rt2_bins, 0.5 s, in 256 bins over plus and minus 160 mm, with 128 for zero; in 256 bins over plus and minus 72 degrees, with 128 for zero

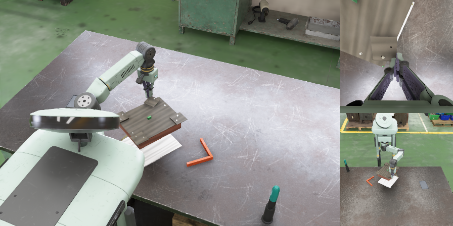R 818 105 210, 0 -3 -100, 13 99 -3, 0. Base. Camera -470 -560 1448, 67 29 -69, 39 -92 -1

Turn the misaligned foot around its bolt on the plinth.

0 128 128 128 128 128 128 254 128 128 128
